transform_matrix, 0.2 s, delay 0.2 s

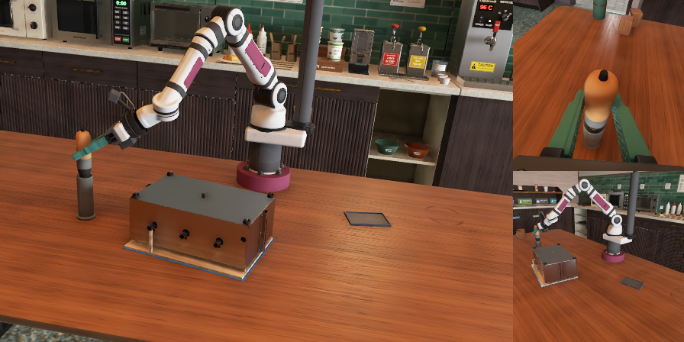R 402 -404 933, 14 -83 -53, -99 -17 0, 35. Camera 1500 181 1355, -93 -13 -35, -16 98 8
matrix: 0.091 -0.986 0.141 0.402 -0.527 -0.168 -0.833 -0.404 0.845 0.002 -0.535 0.933; gripper: 0.035

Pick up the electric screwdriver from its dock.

matrix: 0.091 -0.986 0.142 0.404 -0.522 -0.168 -0.836 -0.404 0.848 0.002 -0.530 0.997; gripper: 0.025
